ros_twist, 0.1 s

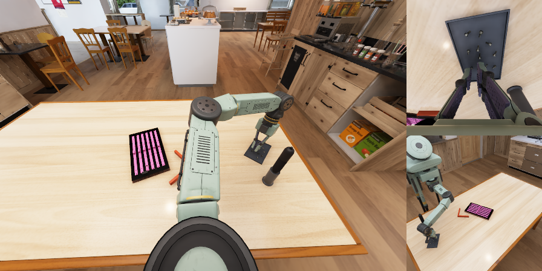R 682 -292 41, -19 22 -96, -74 -67 -1, 11. Base. Head -2 45. Camera 237 -3 576, 71 -2 -71, -4 -100 0

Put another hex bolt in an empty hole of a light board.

twist: {linear: {x: 0.000, y: -0.005, z: 0.000}, angular: {x: -0.05, y: -0.04, z: -0.09}}
gripper: {position: 0.018}
cmd_vel: {linear: {x: 0.000, y: 0.000}, angular: {z: 0.00}}
head: {pan: 0.00, tilt: 0.00}
